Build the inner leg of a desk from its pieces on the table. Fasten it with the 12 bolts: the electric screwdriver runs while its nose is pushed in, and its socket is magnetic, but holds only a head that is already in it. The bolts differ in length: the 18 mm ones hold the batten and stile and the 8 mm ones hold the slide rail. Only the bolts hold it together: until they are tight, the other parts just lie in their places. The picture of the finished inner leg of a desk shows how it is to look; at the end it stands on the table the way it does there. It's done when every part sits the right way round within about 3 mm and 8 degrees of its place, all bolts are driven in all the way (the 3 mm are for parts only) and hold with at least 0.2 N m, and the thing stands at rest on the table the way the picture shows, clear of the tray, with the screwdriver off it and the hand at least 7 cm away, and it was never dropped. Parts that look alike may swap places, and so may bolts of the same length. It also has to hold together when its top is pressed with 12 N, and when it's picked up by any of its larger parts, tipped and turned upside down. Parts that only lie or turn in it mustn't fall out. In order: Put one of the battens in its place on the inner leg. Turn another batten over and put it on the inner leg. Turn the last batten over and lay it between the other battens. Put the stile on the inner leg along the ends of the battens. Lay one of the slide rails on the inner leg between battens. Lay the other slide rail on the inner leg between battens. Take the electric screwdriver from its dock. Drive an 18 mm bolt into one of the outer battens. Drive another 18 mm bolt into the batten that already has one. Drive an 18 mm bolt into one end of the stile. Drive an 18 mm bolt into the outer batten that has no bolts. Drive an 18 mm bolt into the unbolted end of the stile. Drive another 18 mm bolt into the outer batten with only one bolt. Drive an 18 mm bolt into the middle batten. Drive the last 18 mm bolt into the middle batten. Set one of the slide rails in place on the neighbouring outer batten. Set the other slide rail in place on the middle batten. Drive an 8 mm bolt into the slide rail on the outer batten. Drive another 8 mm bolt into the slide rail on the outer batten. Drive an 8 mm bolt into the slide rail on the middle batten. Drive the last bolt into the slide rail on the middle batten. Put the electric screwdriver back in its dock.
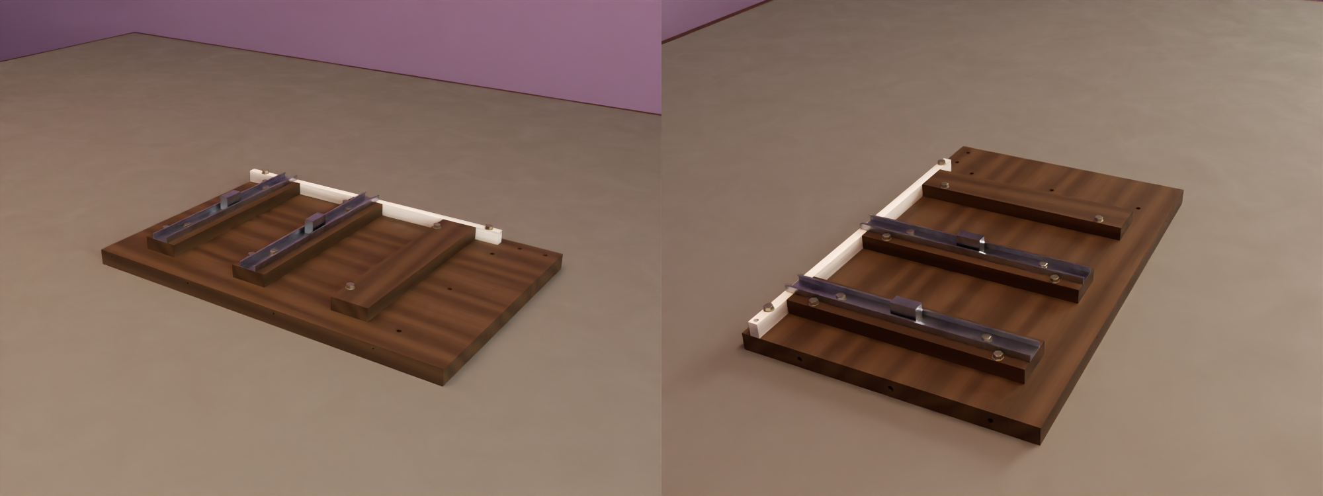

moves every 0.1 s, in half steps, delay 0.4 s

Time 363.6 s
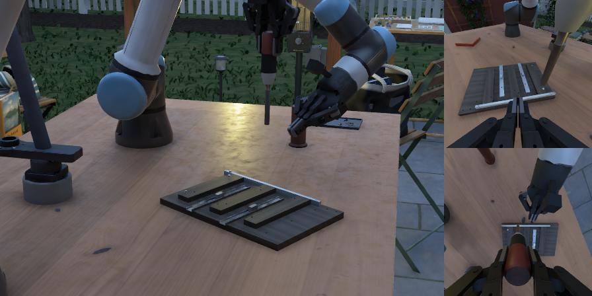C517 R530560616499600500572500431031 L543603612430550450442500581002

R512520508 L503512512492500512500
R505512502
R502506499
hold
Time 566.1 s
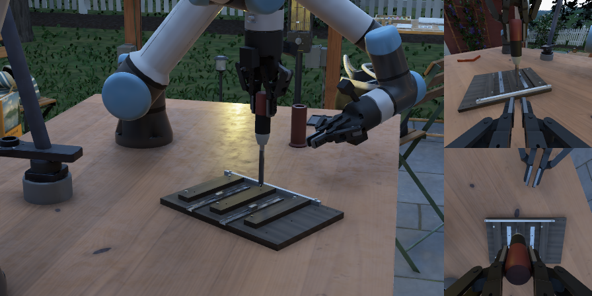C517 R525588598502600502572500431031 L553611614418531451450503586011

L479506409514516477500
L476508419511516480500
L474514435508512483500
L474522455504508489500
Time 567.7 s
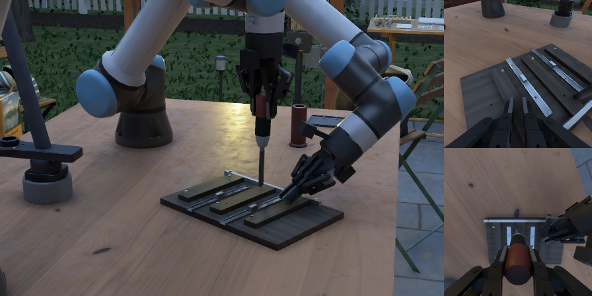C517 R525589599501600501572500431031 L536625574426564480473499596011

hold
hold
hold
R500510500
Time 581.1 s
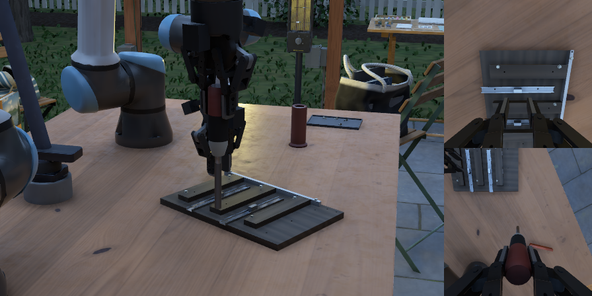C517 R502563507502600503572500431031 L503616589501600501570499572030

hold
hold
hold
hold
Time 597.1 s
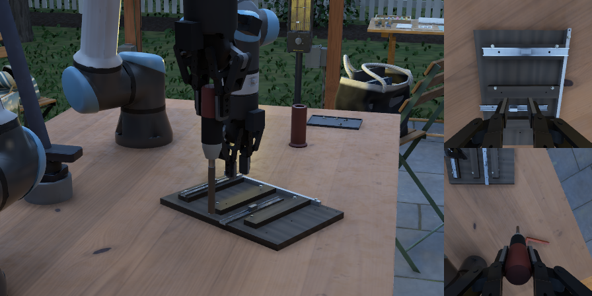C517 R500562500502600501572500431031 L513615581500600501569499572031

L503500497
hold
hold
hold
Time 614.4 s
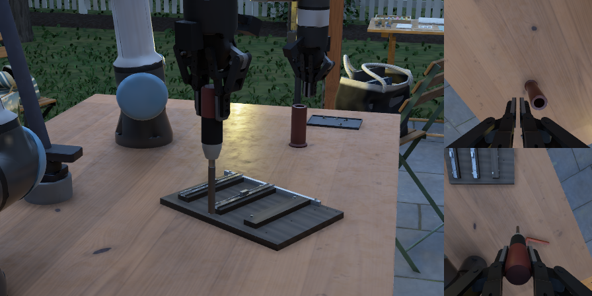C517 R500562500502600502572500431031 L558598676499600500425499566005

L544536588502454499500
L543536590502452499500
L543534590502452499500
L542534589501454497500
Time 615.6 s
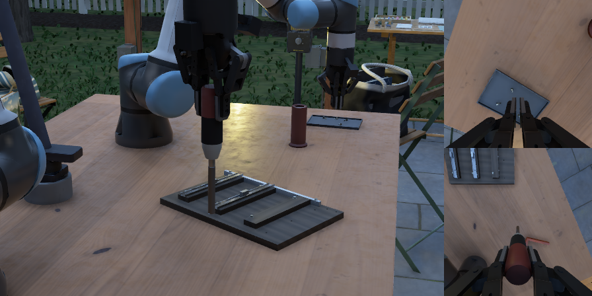C517 R500562500502600502572500431031 L585621732499600500404499472005

hold
hold
hold
hold
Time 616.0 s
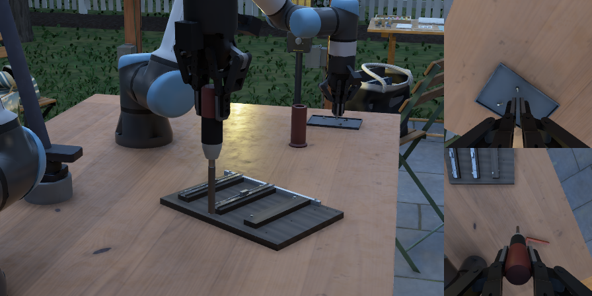C517 R500562500502600502572500431031 L586626734499600500405499467005

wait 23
L500502500500498500500
L501508497500496500500
L501514497500496500500
L502518499500496500500
L500520500500496500500
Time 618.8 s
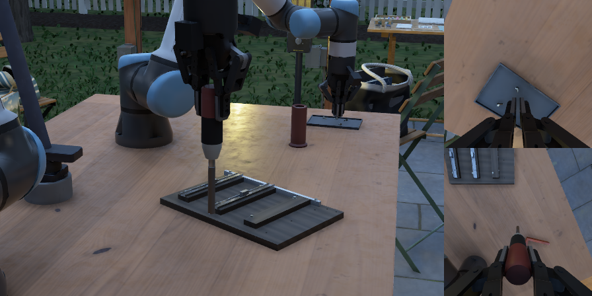C517 R500562500502600502572500431031 L586626734499600500405499468005

L499516498
L501512497
L503506497499506498500
L504502494500514500500
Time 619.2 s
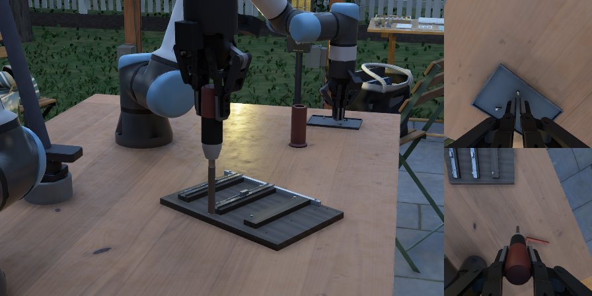C517 R500562500502600502572500431031 L586629734499600500407499464005

L504500494500526500500
L505500496500538500500
L505500496500544500497
L505500496500544500500
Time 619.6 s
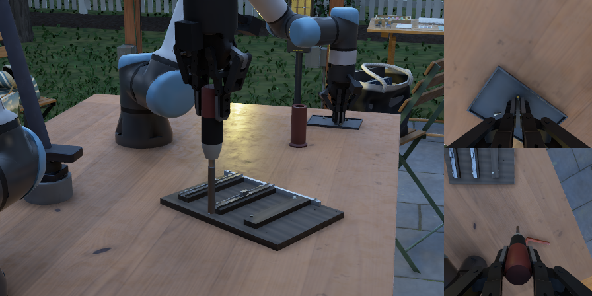C517 R500562500502600502572500431031 L587631733500600500406500467005

L504500494500544500500
L504500494500544500509
L503500492500538500500
L501500491500530500500
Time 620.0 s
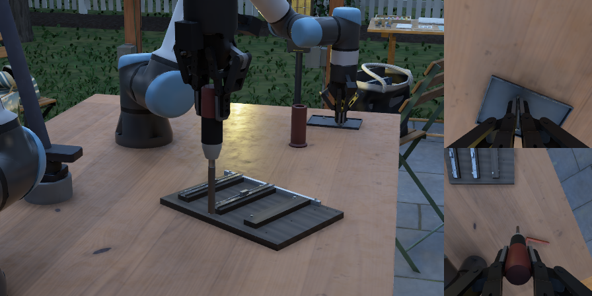C517 R500562500502600502572500431031 L588631732499600500400499495002

L498500490500518500500
L498500490
L499500492
L498500494
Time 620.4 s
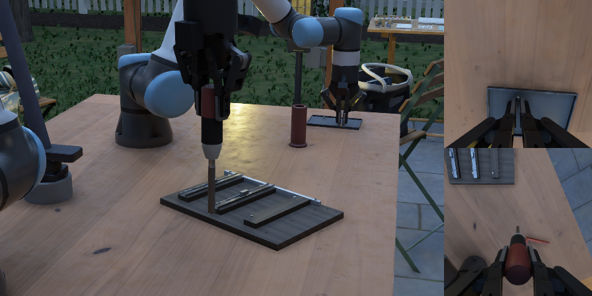C517 R500562500502600502572500431031 L588632731499600500403499525005

hold
hold
hold
hold
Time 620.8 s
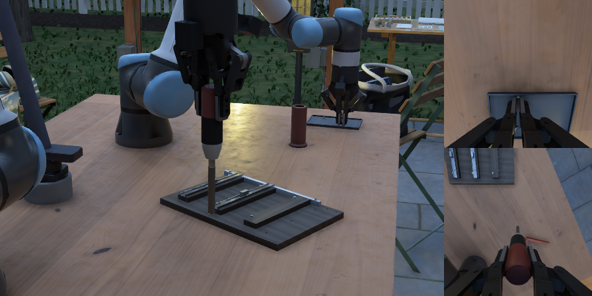C517 R500562500502600502572500431031 L588631729500600501405499530004

hold
hold
hold
L498504496
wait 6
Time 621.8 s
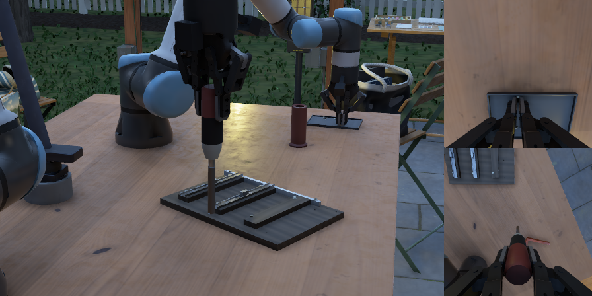C517 R500562500502600502572500431031 L588632729500600501405499530004

hold
hold
hold
hold
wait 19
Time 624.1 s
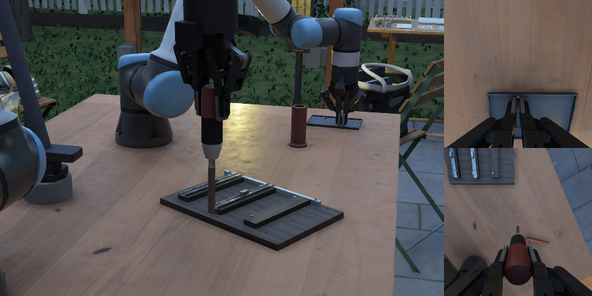C517 R500562500502600502572500431031 L588632729500600501405499530004

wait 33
L499502498
hold
hold
L499502498500500500495
hold
L500500500
hold
hold
L501502502
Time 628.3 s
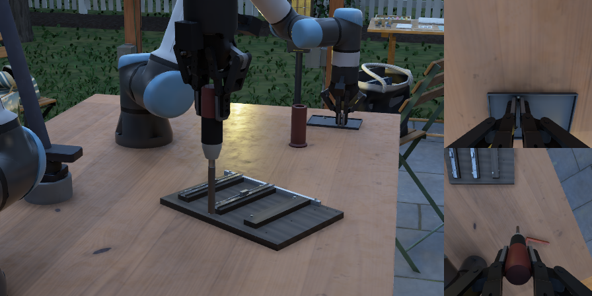C517 R500562500502600502572500431031 L588632729500600501405499530005

hold
hold
hold
hold
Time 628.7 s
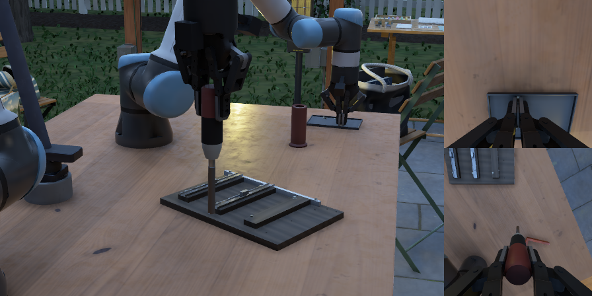C517 R500562500502600502572500431031 L588632729499600501405499530001

hold
hold
hold
hold
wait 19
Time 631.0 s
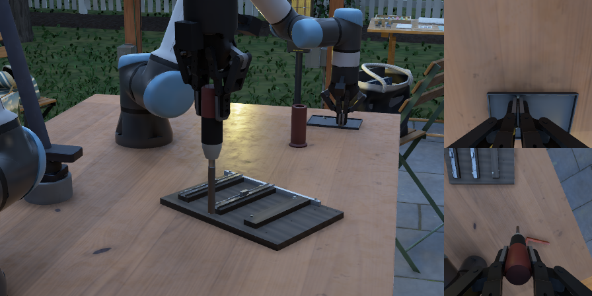C517 R500562500502600502572500431031 L588632729499600501405499530001

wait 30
R502500506 L501500502
R504500509 L501496502
R503500507 L500486500
R502498510 L499474498
R511496530 L498464496498502501500
R519496555 L493458490495502504500
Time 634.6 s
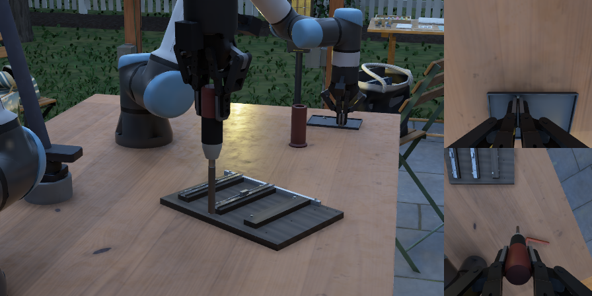C517 R500562500502600502572500431031 L588632729499600501405499530001

R526496576 L485460470490506513500
R532496591 L475470447486510519500
R535498598 L469480426481512526500
R535498596 L462490412476514530500
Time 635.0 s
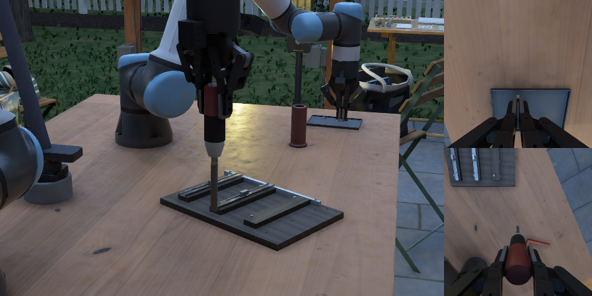C517 R502562504502600502572500431031 L588627729500600501405499530001

R535498596 L461492408472516532500
R535498598 L461494404470516532500
R536496600 L461496404470514530500
R535494596 L462496405470514530500
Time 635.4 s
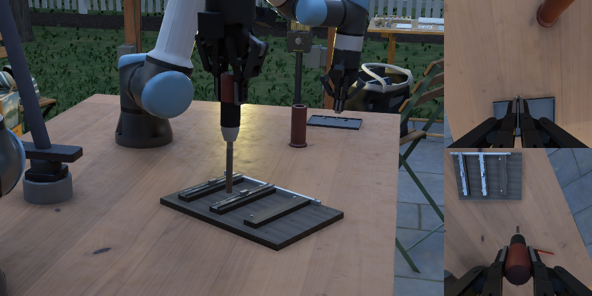C517 R508561523501600501572499431031 L583620718487599491407491537001

R536494595 L461494404467514529500
R540496594 L462494405467512529500
R540496598 L462492405465512530500
R537496597 L461492408464510528500
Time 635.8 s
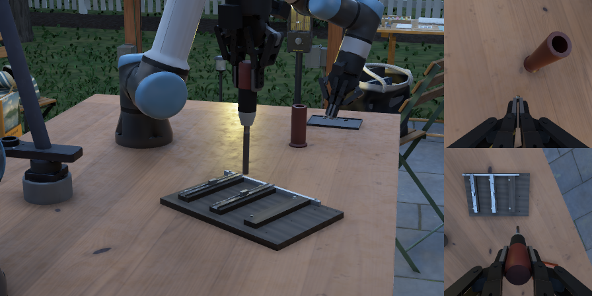C517 R515561544502600501572499431031 L575618698465590476416480550001

R535496598 L460492406463510527500
R535496596 L462492405463508527500
R537494597 L462494405463508527500
R537494597 L462494405463508527500
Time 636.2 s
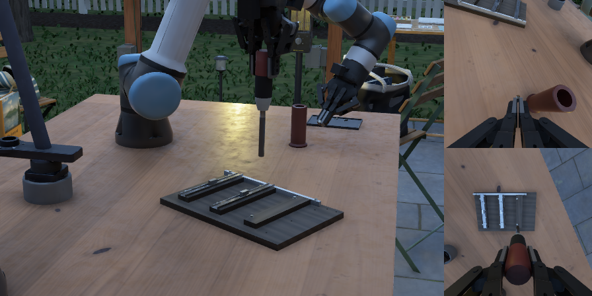C517 R523560566501600501572500431031 L566617678444573461426477563001

R534496594 L464494405463506527500
R531494593 L464494406463504527500
R534494594 L464492406463502525500
R533498592 L466490410465502524500
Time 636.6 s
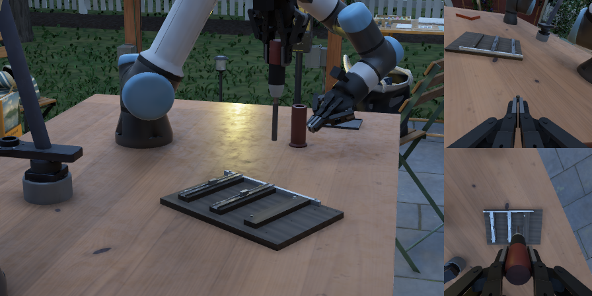C517 R531559587502600501572499431031 L558615657429550450435482574001

R530510581 L471492423468500522500
R526518565 L477494440475498517500
R517524540 L484498463483498512500
R508524518 L492500482490500507500
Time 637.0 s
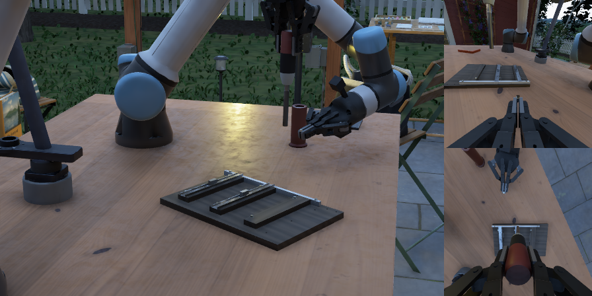C517 R538558608502600501572499431031 L550613637420522444441491580001

R502516504 L497500493
R500506500
R499500498
hold
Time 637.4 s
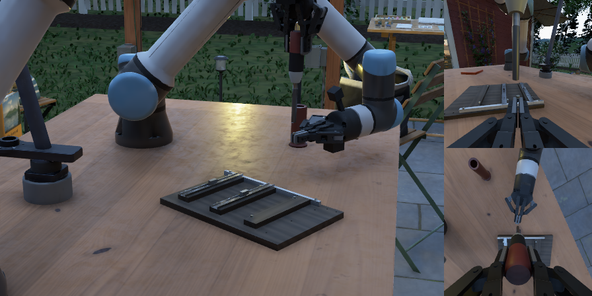C517 R543562622501600501572500431031 L545611624419502442442499581001

hold
hold
hold
hold
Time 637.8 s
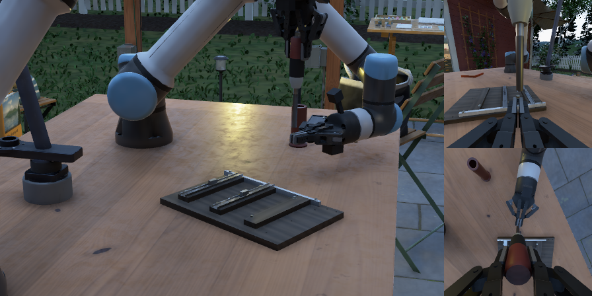C517 R544564623502600502572500431031 L545611623419500442442500581001

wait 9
R500500500
R499504498
R498508496
R498510494
R498512496
R499512498
R500510500
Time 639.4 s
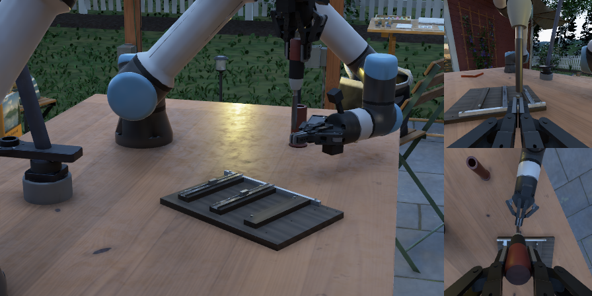C517 R543565622502600502572500431031 L545611623419500442442500581001

R498512501
R498514501
hold
R500508500
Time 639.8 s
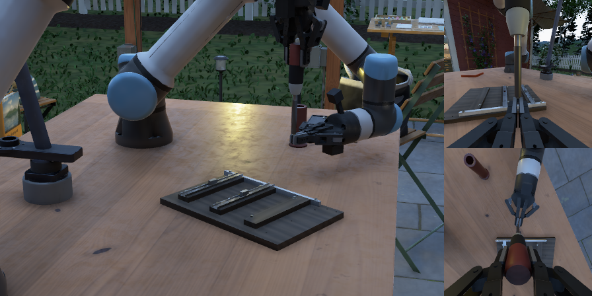C517 R543567622502600502572500431031 L545611623419500442442500581001

hold
R499506498
R499502498
R500498500
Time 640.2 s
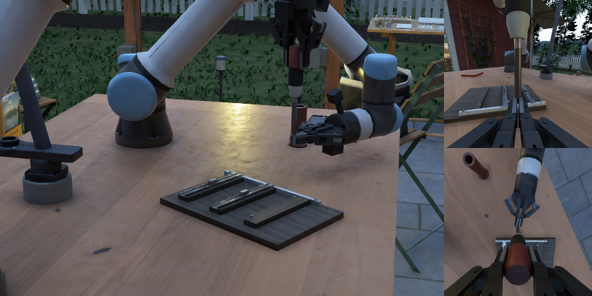C517 R543568622502600502572500431031 L545611623418500442442500582001

R500496500
hold
hold
hold
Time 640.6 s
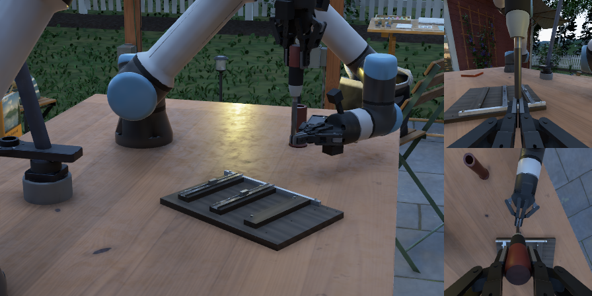C517 R543568622502600502572500431031 L545611623418500442442500582001

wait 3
L500500500500500500514
L500500500500500500503
hold
hold
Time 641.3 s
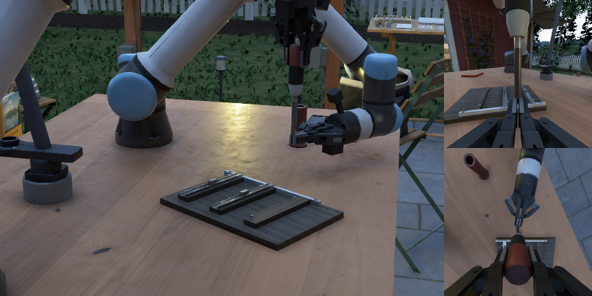C517 R543568622502600502572500431031 L545611623419500442442500581001

R500494500
R500488500
R500482500
R500480500
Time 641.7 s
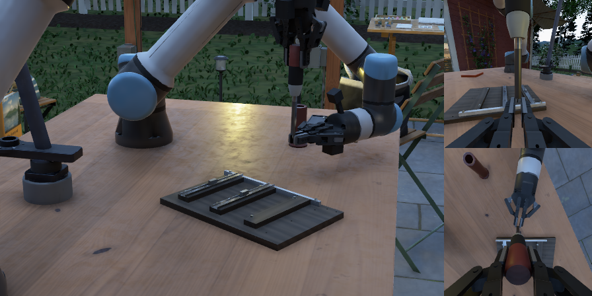C517 R543568622502600502572500431031 L545611623419500442442500581009

R500484500
hold
hold
hold
